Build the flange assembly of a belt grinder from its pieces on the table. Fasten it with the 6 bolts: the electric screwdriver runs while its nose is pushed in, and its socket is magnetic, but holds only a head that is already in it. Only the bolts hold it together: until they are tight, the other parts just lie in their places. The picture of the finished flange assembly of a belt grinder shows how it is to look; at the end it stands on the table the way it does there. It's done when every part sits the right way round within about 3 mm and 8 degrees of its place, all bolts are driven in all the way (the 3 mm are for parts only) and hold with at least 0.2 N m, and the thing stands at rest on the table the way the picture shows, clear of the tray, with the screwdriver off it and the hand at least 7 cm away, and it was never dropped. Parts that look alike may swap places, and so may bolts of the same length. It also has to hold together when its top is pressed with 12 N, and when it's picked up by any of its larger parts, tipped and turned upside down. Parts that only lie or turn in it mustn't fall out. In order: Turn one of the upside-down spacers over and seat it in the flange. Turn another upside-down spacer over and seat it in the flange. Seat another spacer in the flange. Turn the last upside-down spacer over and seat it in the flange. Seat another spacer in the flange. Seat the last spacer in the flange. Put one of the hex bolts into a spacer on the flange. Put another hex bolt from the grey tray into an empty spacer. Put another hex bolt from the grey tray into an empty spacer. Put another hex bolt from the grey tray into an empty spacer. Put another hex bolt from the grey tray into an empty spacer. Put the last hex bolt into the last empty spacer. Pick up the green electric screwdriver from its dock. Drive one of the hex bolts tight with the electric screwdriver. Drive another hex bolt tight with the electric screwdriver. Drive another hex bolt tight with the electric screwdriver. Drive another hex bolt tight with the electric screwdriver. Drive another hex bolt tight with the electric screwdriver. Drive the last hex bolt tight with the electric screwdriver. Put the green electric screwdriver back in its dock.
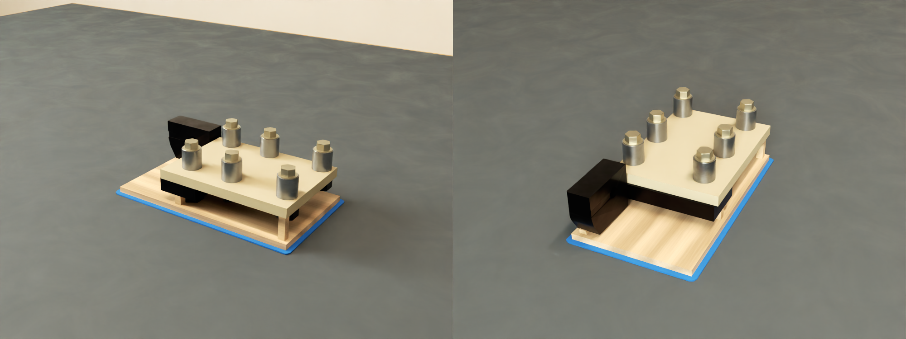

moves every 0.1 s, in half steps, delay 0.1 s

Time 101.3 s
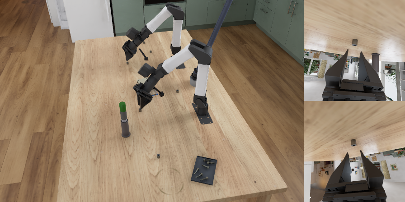C537 R444760720431571515477499403034 L473759580435569467545500411034

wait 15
R502516500 L502512502
R501528496498504498500 L503524505502496500500
R501538494 L503534505502492502500
R503538494 L503536505502494502500
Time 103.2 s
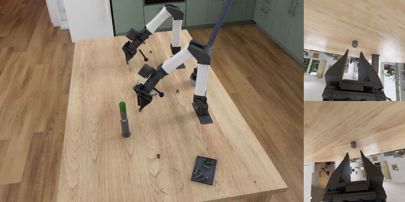C537 R444762719432571515476498403034 L473761581435569467546501411034

R503532496498502500500 L504530503
R502524498 L502522502
R502516498 L502516502
R502512500
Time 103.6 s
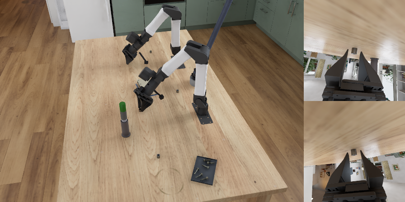C537 R444767719432572515475497403034 L473765581435568467548502412034

hold
hold
hold
R504508499500500498477 L504508501500500498476
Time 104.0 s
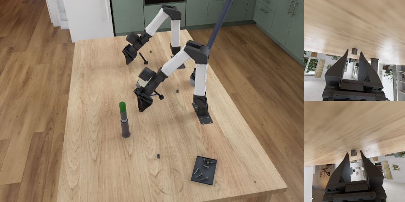C537 R444767719432571515475497403034 L473765581435568467548502412034

hold
hold
hold
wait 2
R502508498500500498490 L504508501500500498490
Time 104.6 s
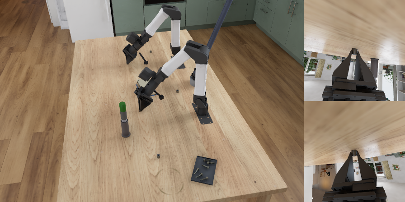C537 R444767719432571516475498403015 L473765581435568467548502412015

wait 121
L504506501
R502486502498502498500 L502488500
R497458504494502497500 L498460500503500494500
R496452501491504492500 L496454499504502491500
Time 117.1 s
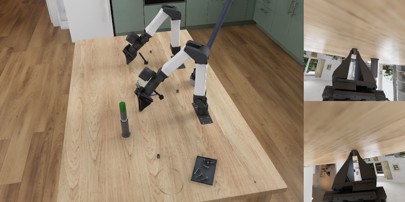C537 R445766719433573516475498403015 L473765581436569466548501412015

R493466503490506490500 L492468500507502487500
R498484502491506486500 L494488499505500483500
R500498500489506484500 L496498497506500481500
R504502501486508477500 L502502498507500475500
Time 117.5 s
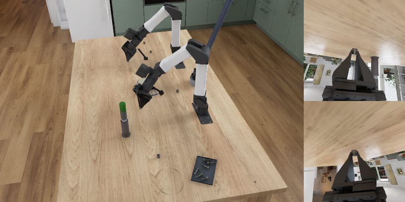C537 R445762720439578514472495404015 L473760581442576469547499412015

R510500500481510470500 L507500497510500467500
R512494500480514468500 L509498498515498462500
R512492500478516467500 L511496498518498461500
R512496500478516467500 L511498498518496461500
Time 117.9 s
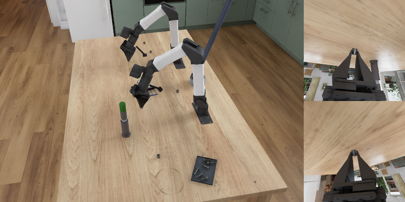C537 R447761720457590507463490407015 L475760580462589476547496412015

R512498500477516469500 L511502498517496463500
R513500498479518470500 L511504498519494465500
R513500498479520470500 L511504498519494463500
R510500500477520469500 L508504500521492463500
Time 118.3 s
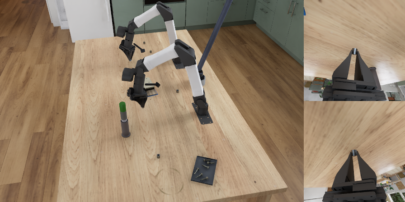C537 R450761720475597499453487413015 L477760580482597485548495412015

R510500500477520469500 L508504500523490466500
R508500500477522469500 L511506498523490466500
R509502498479522470500 L511506498523490468500
R508502500479522470500 L510508500523488468500
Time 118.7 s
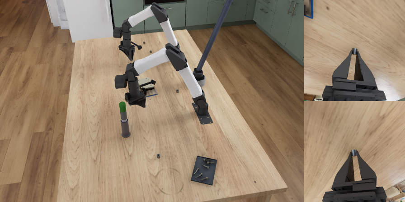C537 R452761719494599487439486422015 L479761580506600499552496415015

R510504500479522470500 L510510500525486468500
R508506500479524470500 L510510500525484468500
R509506498479524470500 L510508502524484470500
R507504497479524471500 L508508502521486474500
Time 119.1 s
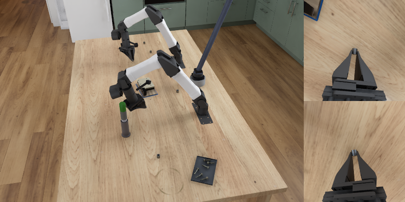C537 R454761719511596474426490433015 L481763581526595516559497419015

R506504499481524472500 L506510501518488479500
R504506499485522475500 L506518501513492484500
R504510499486518479500 L508526502508496489500
R504516499489512484500 L506526501
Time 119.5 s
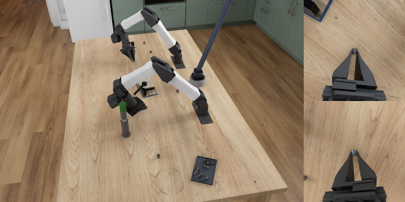C537 R456762719523589461416498446015 L482765581537589529565498424015

R506526499494508489500 L504520501
R504526499 L504514499
R503520496
R503514496
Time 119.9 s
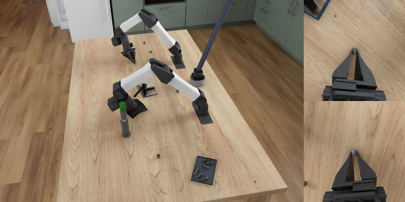C537 R457766719527586456413501450015 L482767581538588530565498424015

R502514498
hold
hold
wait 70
R502514498498502498519 L504510499502500498520
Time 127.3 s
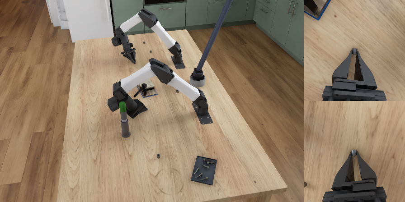C537 R457766719526586456413501450015 L482767581538588530565498424015

hold
hold
L502508500500500498500
hold
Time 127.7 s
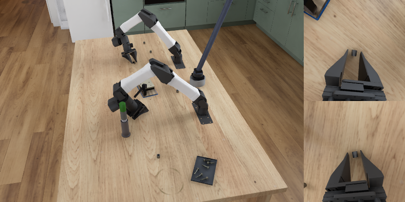C537 R457766719527585455413501450034 L483768581538588530565498424035

hold
R500506500 L500502498
R498480498502500500500 L498484498501500506500
R497454495506496503500 L496464499499500516500
R498452500517494505500 L498456502492504523500
R500466500527490509500 L500460502483508525500
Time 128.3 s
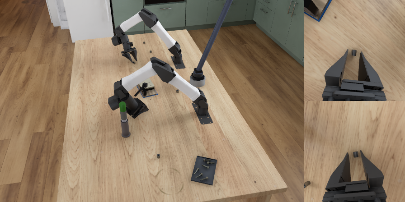C537 R457762719528587459414503449034 L483763581532590528565501424035

R502478498535488511500 L500472502473510523500
R502486498539488512500 L500484502469510523500
R504492501539490512500 L500490502469510525500
R504494503538490514500 L498490500469508525500
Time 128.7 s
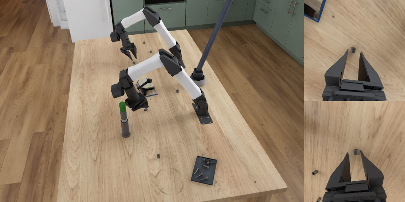C537 R457759718525595480418510444034 L483760581521597511560496420035

R501496504538492515500 L496490499468506526500
R497496504537492517500 L494492499470504529500
R498496502537494521500 L496494499472504531500
R498496502536496523500 L498494500474504532500
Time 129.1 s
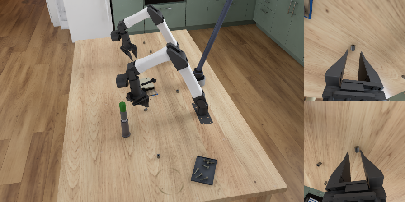C537 R458760719516599505420516442034 L482760581505599491558490419035

R500496502534496525500 L498494500474502532500
R498498502532498525500 L498494500475500534500
R498500502532498526500 L498496502477500534500
R498500502531498528500 L498496502479498535500
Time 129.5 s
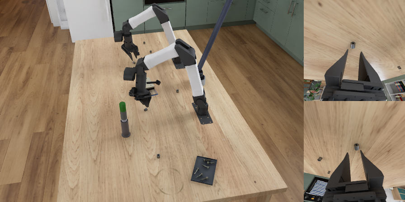C537 R457760719501596528419517444034 L481759581484595474559488420035

R498500502528500532500 L498498502481498537500
R498502502528500534500 L498500502483496537500
R498504500526502534500 L500502502485496538500
R496504499524502533500 L497502504486494538500
